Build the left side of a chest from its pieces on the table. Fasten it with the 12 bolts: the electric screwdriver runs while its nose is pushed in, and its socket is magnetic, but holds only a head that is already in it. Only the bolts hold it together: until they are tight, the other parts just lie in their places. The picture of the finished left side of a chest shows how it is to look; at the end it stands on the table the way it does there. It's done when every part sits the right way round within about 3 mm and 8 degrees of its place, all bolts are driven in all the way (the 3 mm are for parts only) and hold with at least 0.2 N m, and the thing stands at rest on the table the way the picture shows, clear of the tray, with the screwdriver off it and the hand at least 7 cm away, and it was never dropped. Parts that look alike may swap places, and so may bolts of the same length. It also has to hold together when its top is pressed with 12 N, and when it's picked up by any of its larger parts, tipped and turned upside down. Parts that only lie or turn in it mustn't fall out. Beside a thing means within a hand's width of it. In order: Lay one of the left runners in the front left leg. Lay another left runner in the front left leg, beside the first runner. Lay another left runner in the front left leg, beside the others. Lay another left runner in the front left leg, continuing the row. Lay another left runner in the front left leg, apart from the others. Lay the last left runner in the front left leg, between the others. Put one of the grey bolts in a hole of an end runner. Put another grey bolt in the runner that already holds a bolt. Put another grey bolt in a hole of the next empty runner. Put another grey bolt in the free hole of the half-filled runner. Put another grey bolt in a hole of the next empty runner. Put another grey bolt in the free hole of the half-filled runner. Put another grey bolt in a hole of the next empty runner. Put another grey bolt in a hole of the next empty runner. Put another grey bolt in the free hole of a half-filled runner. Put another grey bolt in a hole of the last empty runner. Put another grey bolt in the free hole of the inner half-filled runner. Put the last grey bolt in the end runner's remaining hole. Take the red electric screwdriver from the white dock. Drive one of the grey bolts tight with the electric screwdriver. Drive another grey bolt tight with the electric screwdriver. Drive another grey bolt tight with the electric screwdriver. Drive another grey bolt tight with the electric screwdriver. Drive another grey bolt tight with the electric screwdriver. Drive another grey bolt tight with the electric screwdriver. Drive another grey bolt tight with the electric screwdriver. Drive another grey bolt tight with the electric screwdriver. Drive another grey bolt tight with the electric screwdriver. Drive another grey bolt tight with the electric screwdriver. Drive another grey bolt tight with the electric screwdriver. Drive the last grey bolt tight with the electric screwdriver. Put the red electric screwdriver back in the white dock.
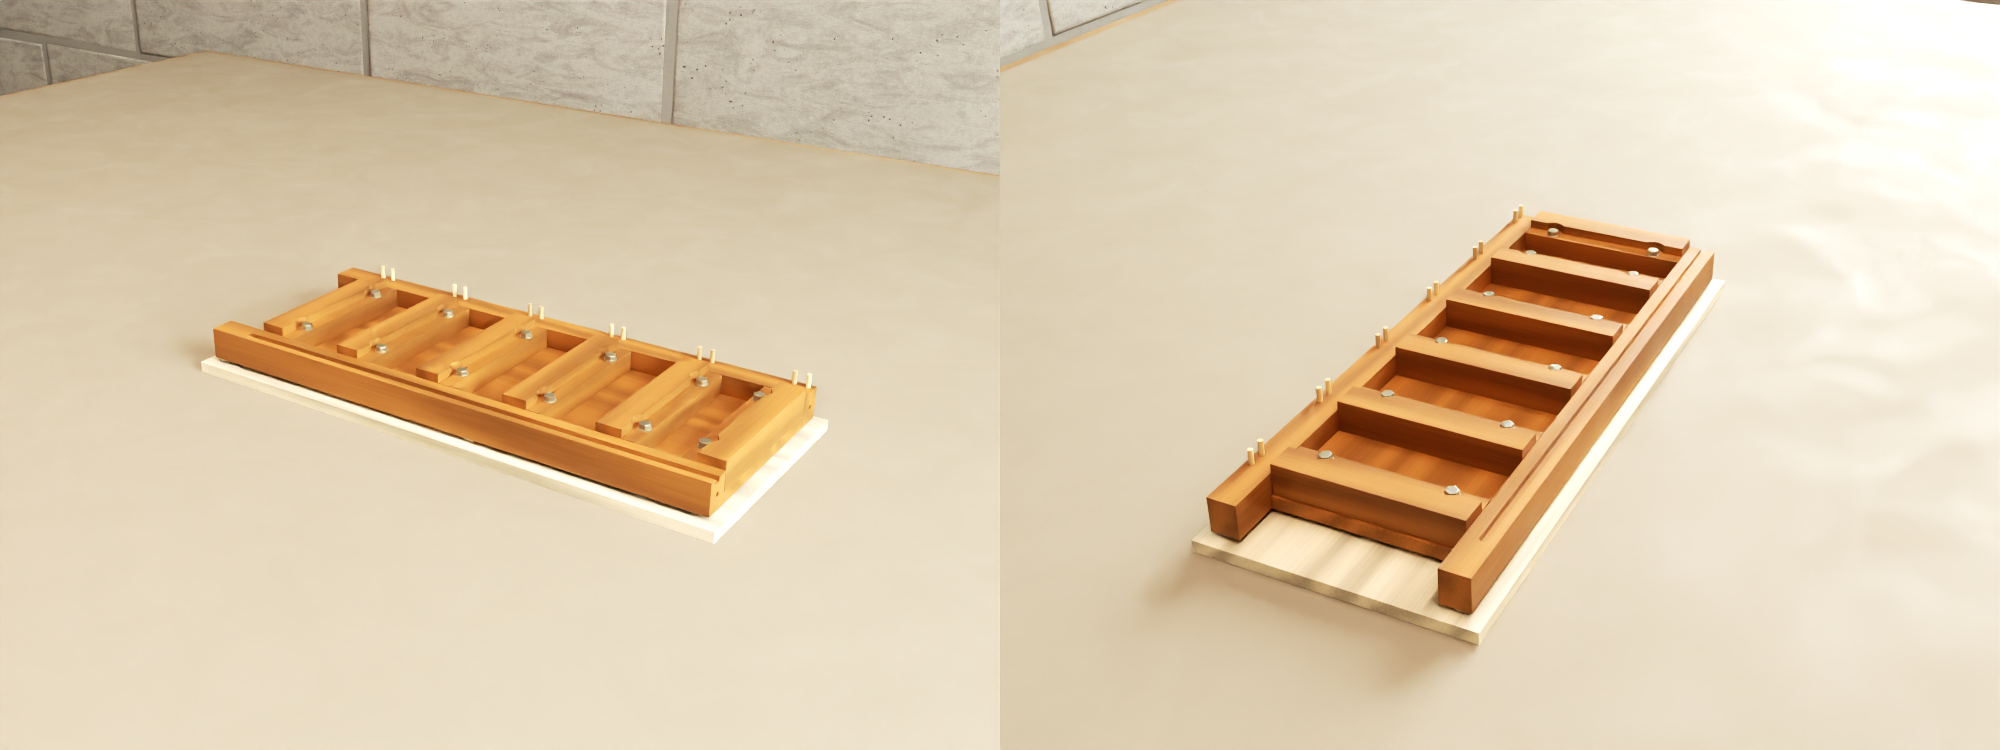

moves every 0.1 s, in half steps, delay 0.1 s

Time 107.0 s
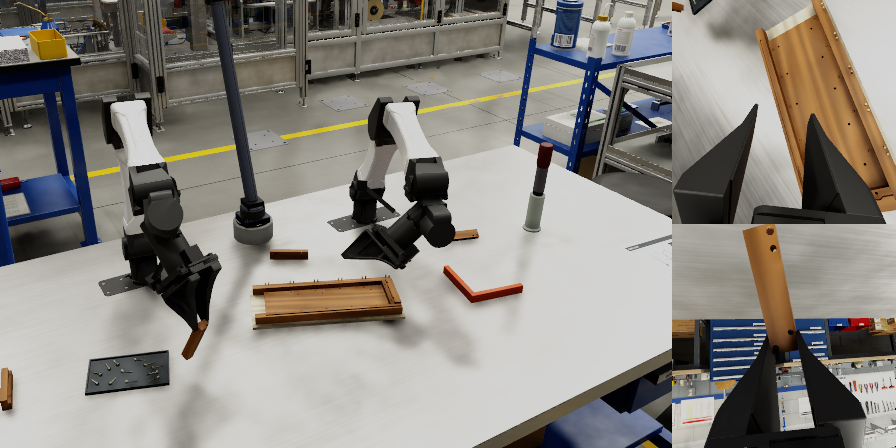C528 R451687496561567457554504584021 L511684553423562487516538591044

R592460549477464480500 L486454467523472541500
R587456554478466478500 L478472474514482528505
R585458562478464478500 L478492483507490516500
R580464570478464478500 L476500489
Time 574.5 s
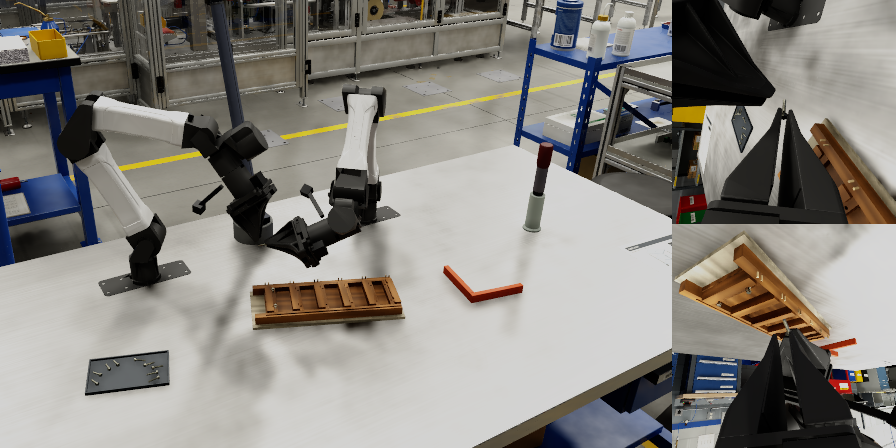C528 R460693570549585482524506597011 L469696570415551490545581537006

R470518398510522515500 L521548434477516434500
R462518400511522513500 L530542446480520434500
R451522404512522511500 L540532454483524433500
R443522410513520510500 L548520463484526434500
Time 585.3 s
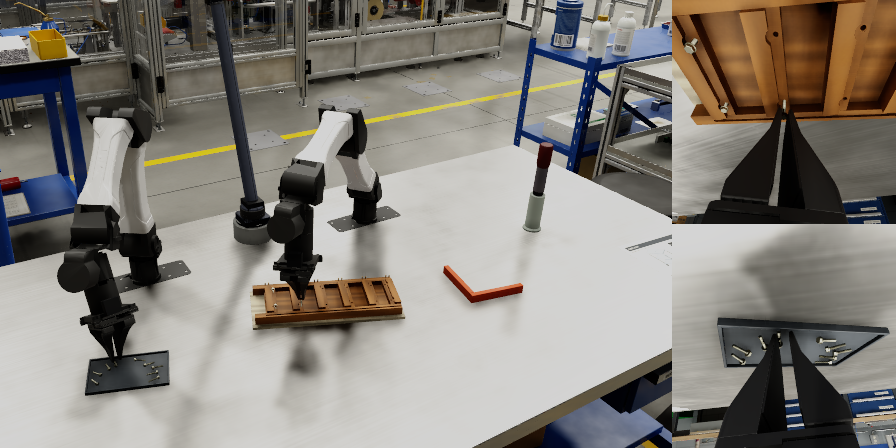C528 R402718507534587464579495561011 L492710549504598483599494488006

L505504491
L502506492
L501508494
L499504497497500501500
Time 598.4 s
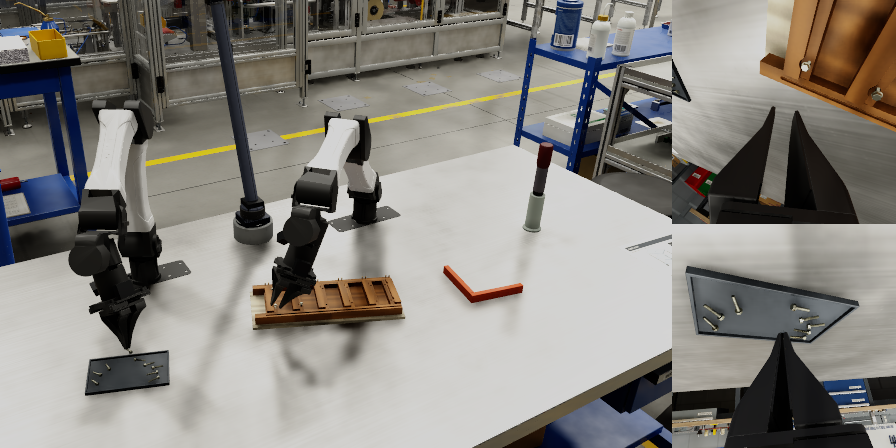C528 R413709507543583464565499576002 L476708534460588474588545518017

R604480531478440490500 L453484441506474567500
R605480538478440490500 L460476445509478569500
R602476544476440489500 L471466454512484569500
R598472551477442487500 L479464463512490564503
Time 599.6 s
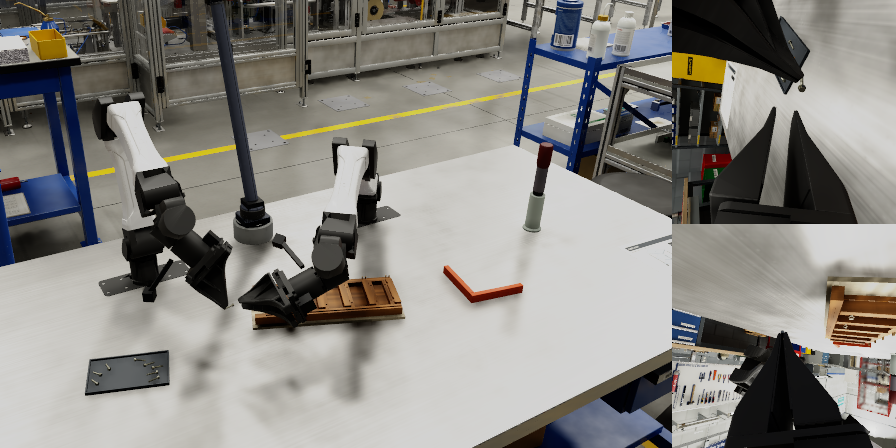C528 R452700526576565491491524597002 L461697518415544471532587538015

hold
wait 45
L495502504500500500500
L498500508
L496504516
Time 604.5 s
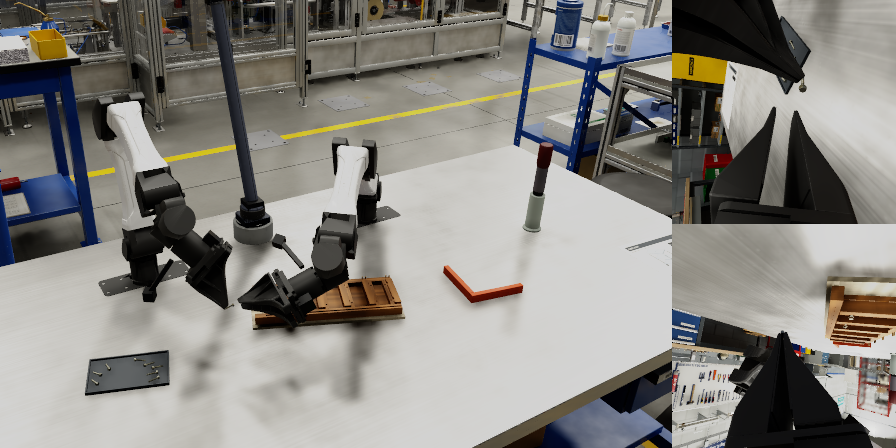C528 R452700527576565491491524597002 L461697518415543470532587537015

L490504522
L489504524
L488504521
L488504514
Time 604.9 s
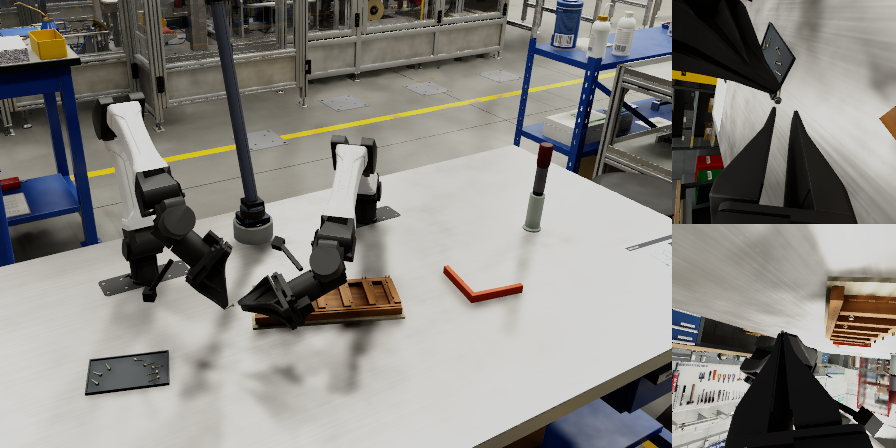C528 R452700527576565491491524597002 L459699522415543471532587537015

L487504507501500498500
L487502499
L487502495498500499500
L490502494498500499495
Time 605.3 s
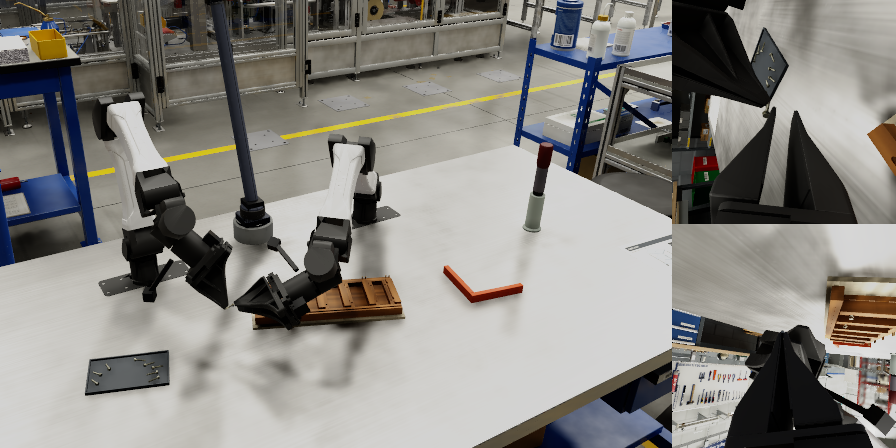C528 R452700526576565491491524597002 L457702524415545472532586539015

hold
L493500496500500500495
L494508499
L493508501500500500497
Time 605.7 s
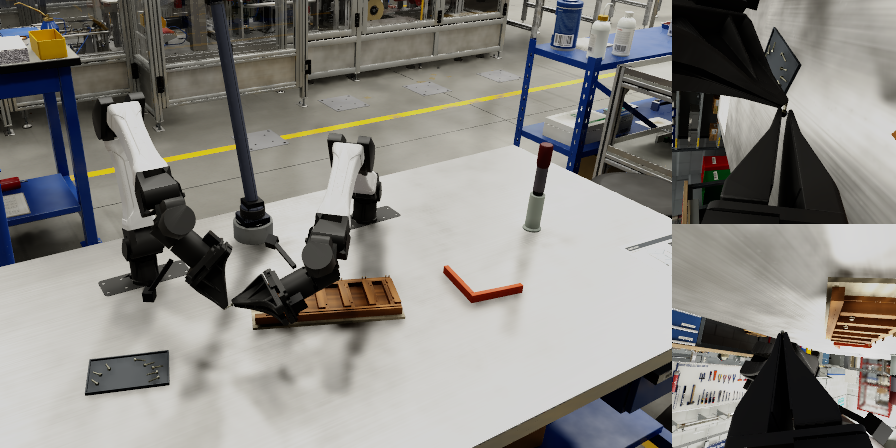C528 R452700526576565491491524597002 L457701523415544471532587538006

hold
hold
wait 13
L495508502503500499506
L497504501501500498500
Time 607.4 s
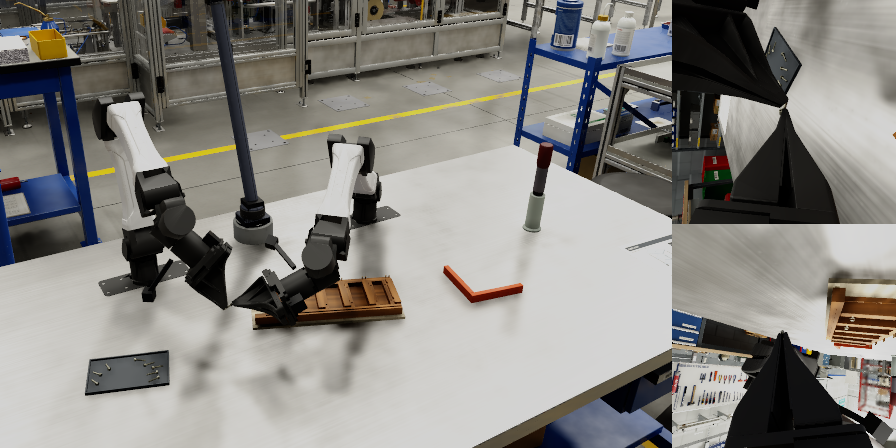C528 R451700526575565491491524597002 L457701523415544471532587538000

L499498502498500499507
L496498503
L496498503500500500504
hold
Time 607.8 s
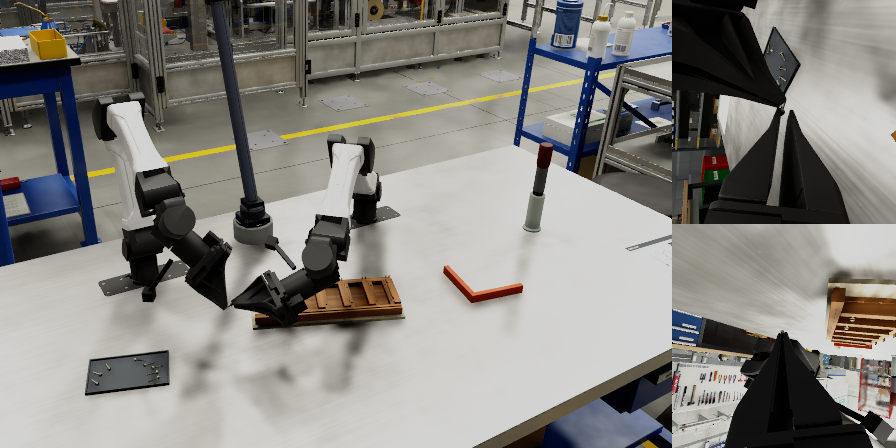C528 R451700526575565491491524597002 L457701523415544471532587538012

L496496503500500500503
L502494501
L503492502
L509490500499502502500
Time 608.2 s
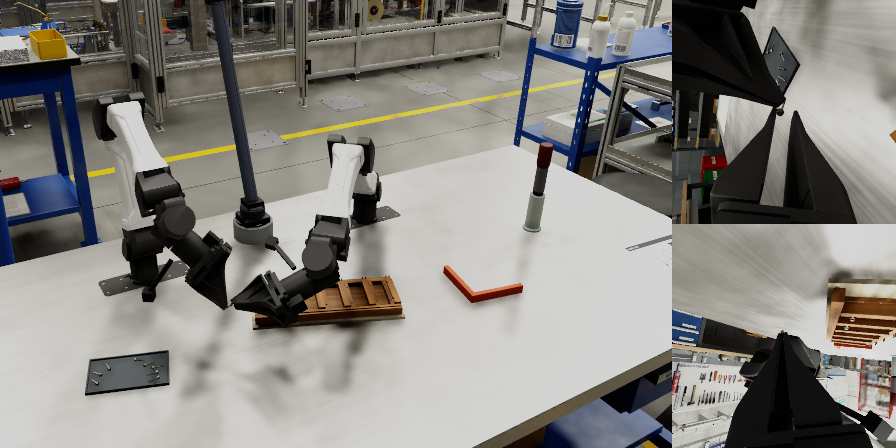C528 R451700526575565491491524597002 L458701523415544471532587538015

L514488496
L516484488
L512484479
L508488477
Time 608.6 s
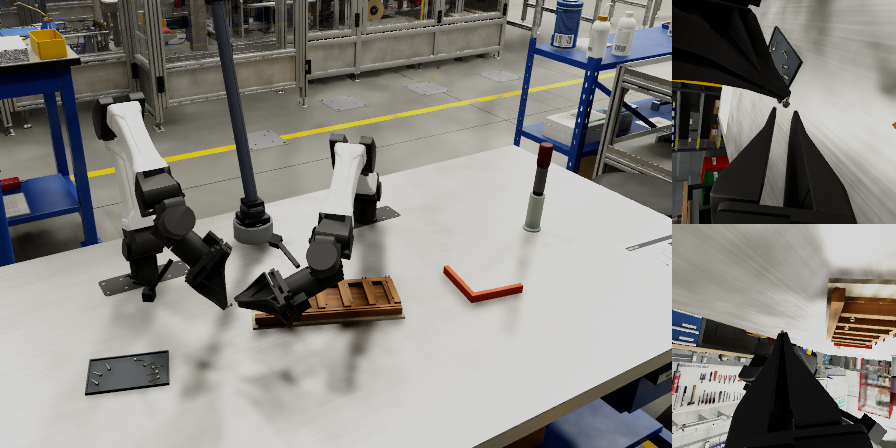C528 R451700526575565491491524597002 L460699521415543471532587537015

L506492478
L505494482
L505496487
hold
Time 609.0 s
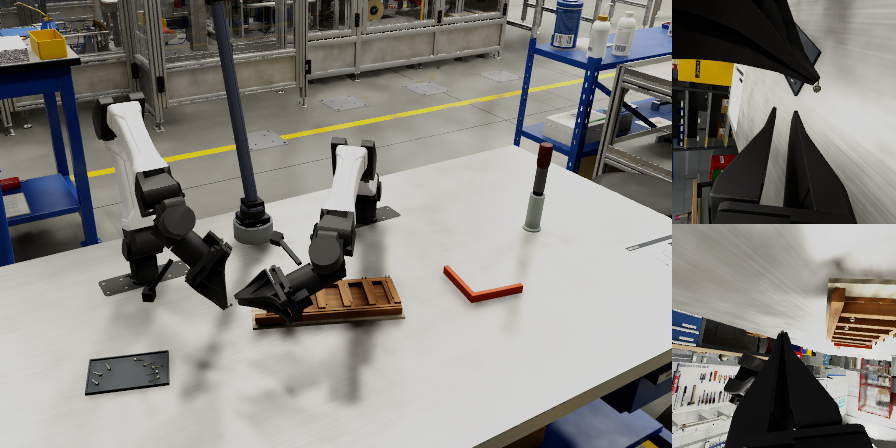C528 R451700526575565491491524597002 L461698518415544471532587538015

hold
hold
hold
hold
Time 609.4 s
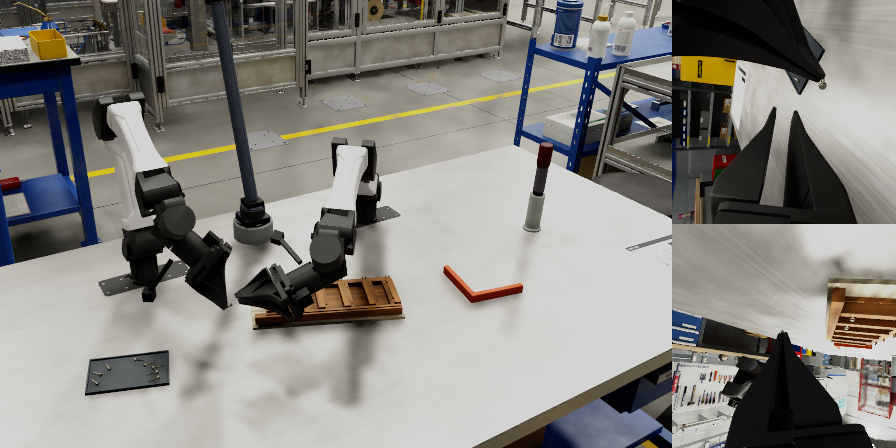C528 R451700526575565491491524597002 L461697517415543471532587538015

hold
hold
hold
hold
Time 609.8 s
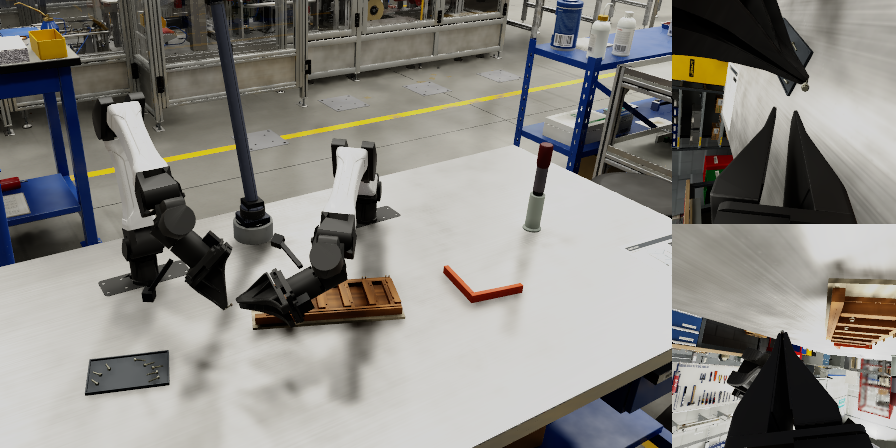C528 R451700526575565491491524597002 L461698517415544471532587538015

L503500499
hold
hold
hold
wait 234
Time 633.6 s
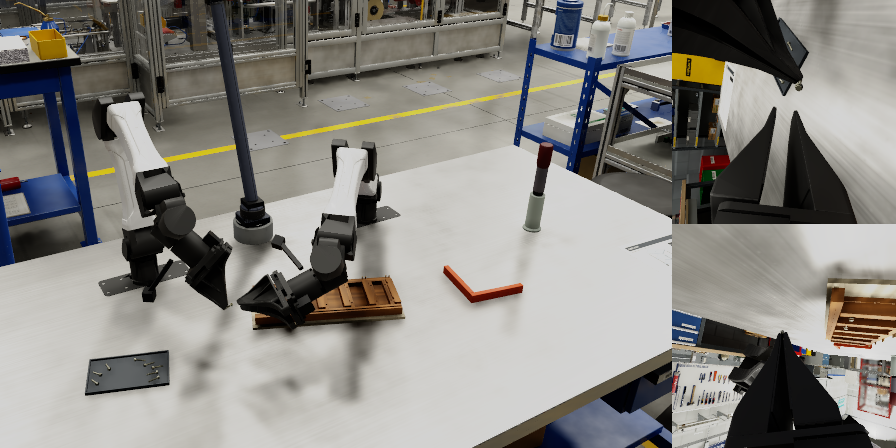C528 R452700526575565491491524597002 L461698518415544471532587539015

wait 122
L498494503497500498500
L495492509496500495500
L496496516498498492500
L491502525500500488500
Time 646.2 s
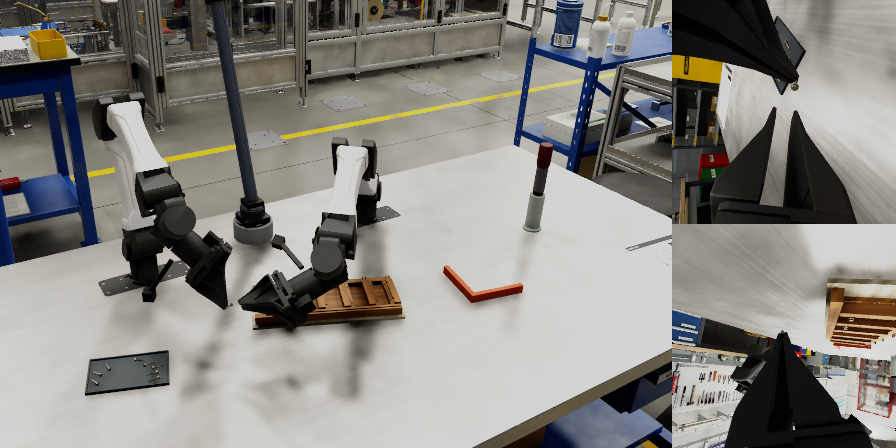C528 R452700526575565491491524597002 L461697519416546470534586537015

L488504525502500488500
L489504519501500489500
hold
hold
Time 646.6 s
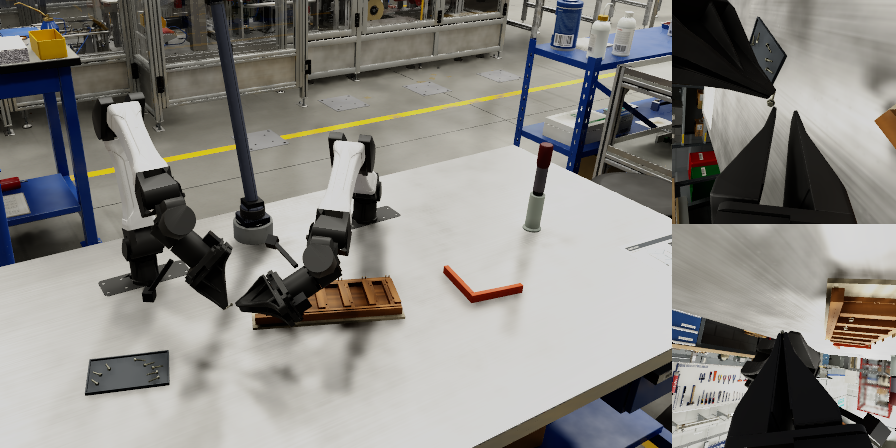C528 R452700526575565491491524597002 L459700522419551470539584538015

hold
L499482502
hold
hold
hold
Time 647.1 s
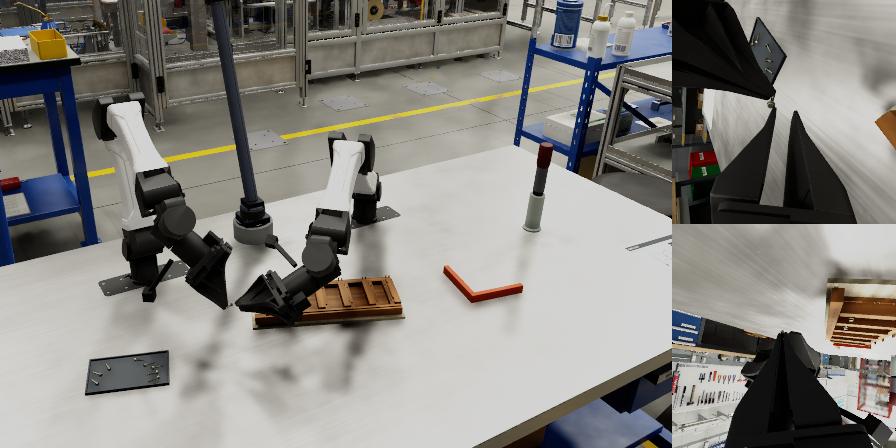C528 R452700526575565491491524597002 L459702524420552472539583540015

hold
hold
hold
hold
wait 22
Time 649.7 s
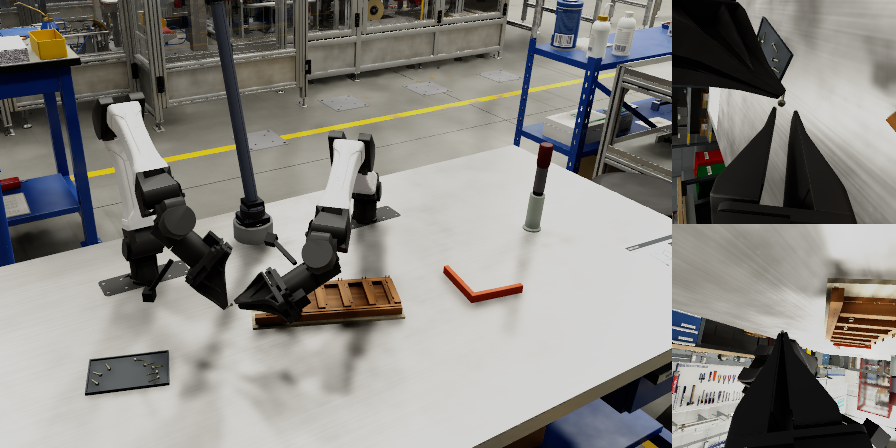C528 R452700526575565491491524597002 L459701523419552471539583539015

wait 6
L498478499
L500476500497500501500
L500474500
L491476504
L490482501
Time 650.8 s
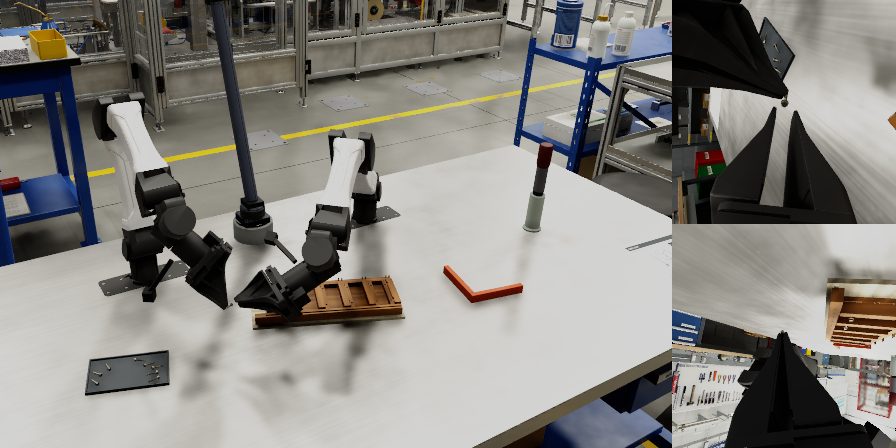C528 R452700526575565491491524597002 L459699523419551471539584539015

L488494498
L486498497
L485500498
L483500497497500501495
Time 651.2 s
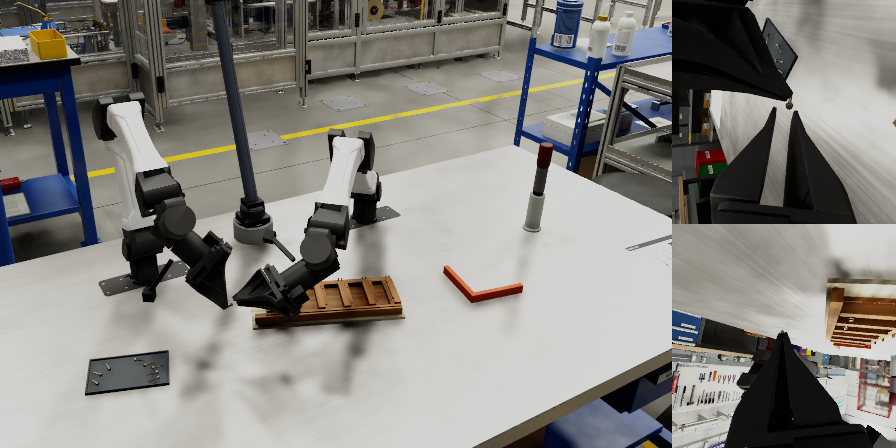C528 R452700526575565491491524597002 L458699523420552470539583539014

hold
L483500497
hold
L488502500497500501497
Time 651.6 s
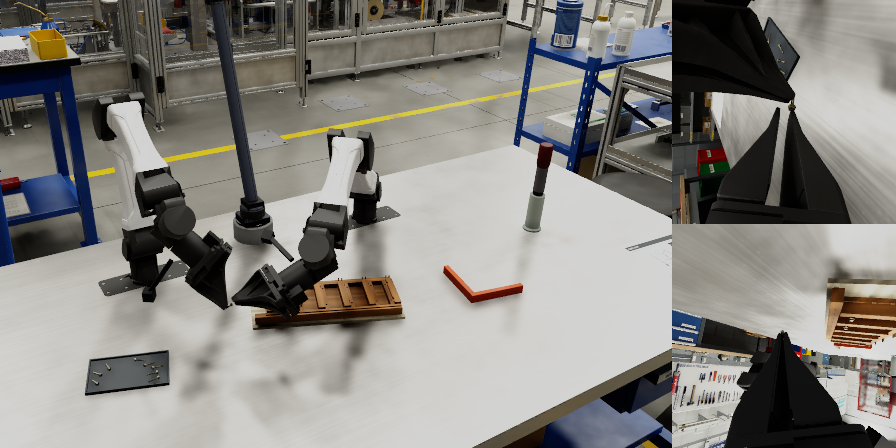C528 R452700526575565491491524597002 L457699523420551470539584539009

hold
L489504503500502500497
hold
hold
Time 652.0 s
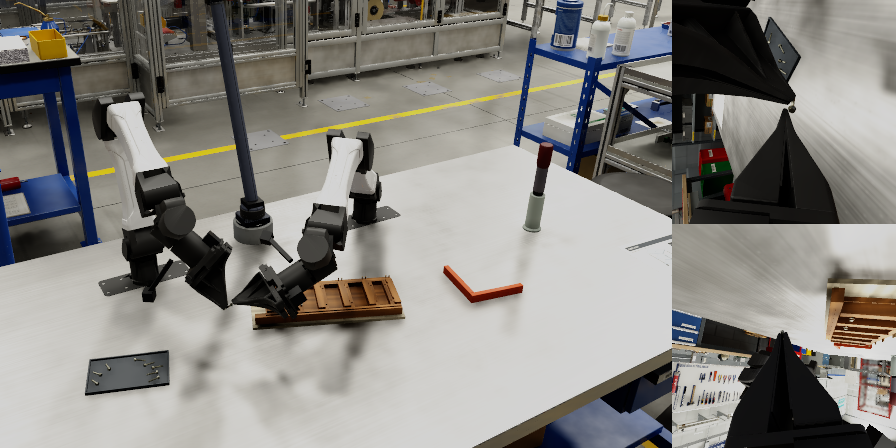C528 R451700526575565491491524597002 L457699523420551469539584538000

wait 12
L492502502500502500514
L496492500500500500506
L501480498497500501508
L497474498
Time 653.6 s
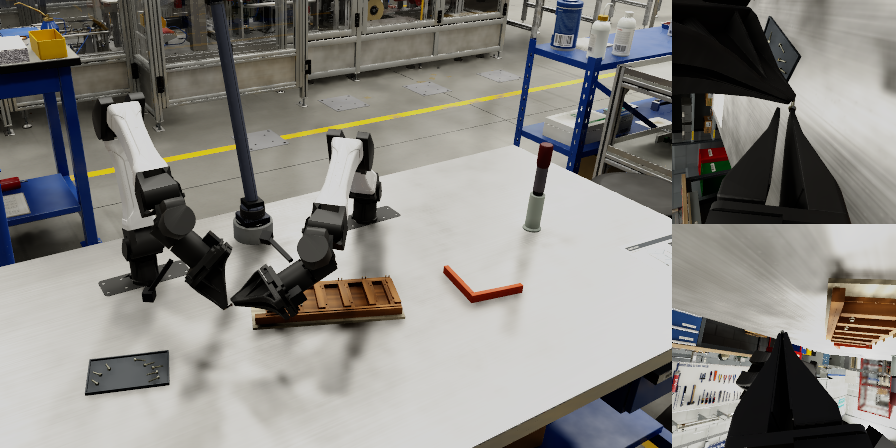C528 R452700526575565491491524597002 L458699522420552469539583539005

L495476502495502502506
hold
L496476500494502503503
L499476502495502504500
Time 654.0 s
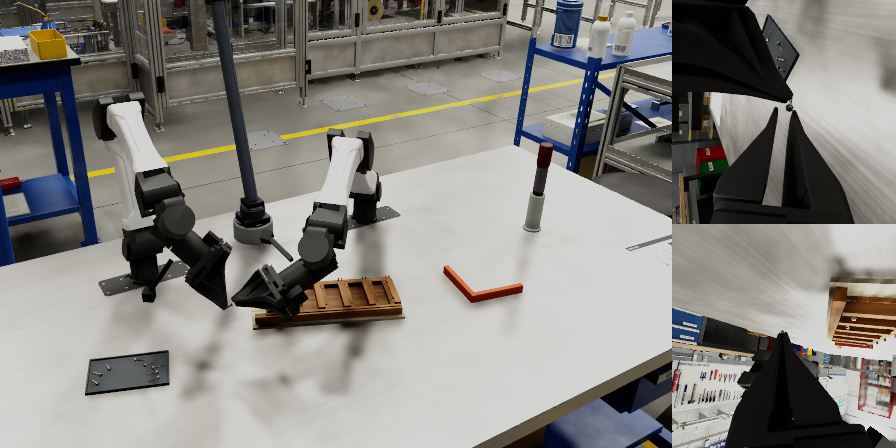C528 R452700526576565490491525596002 L458699522421552469539583539015

L499476506
L503478506498504503500
L508482502
L507480492498504503500
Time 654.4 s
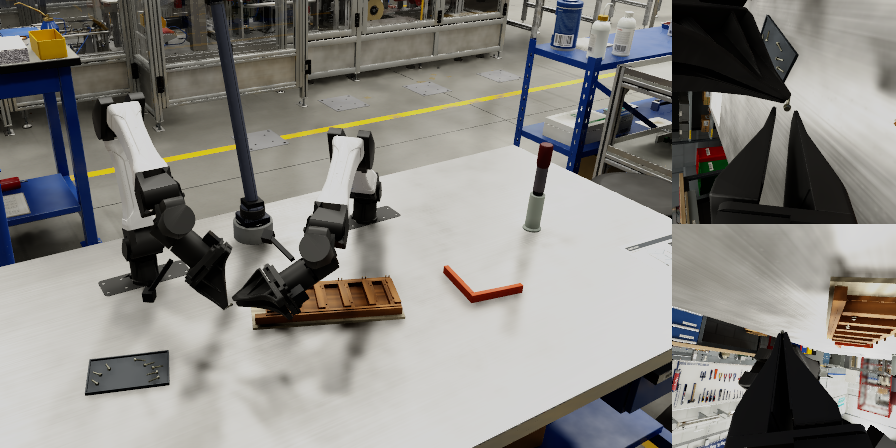C528 R452700526576565490491525597002 L459699523421552469539583540015

L506482485
L505480475
L502474471
L501478478
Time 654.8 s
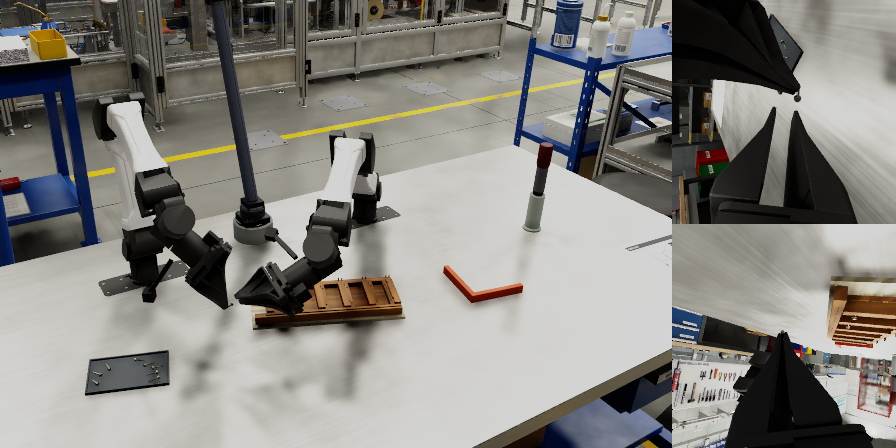C528 R452700526576564490491525596002 L460697520420552471539583540015

L502488488
L504498493
hold
L502504497
